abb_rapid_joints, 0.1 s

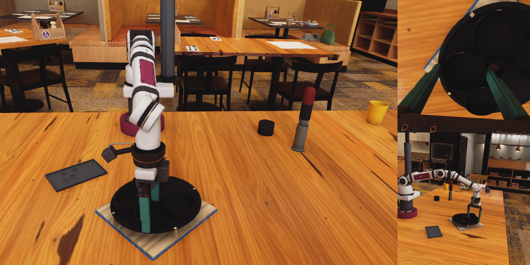R joints -4 68 45 -23 80 -96, 555 40 50, -1 1 -100, -98 21 1, 80. Camera 1101 59 519, -89 13 -44, 13 99 4
MoveAbsJ [-4.1,68.0,45.1,-22.7,80.1,-96.3], vmax, fine, tool0;
g_MoveTo 80.0;

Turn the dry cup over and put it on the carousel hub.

MoveAbsJ [-4.1,67.2,45.1,-23.1,81.1,-96.6], vmax, fine, tool0;
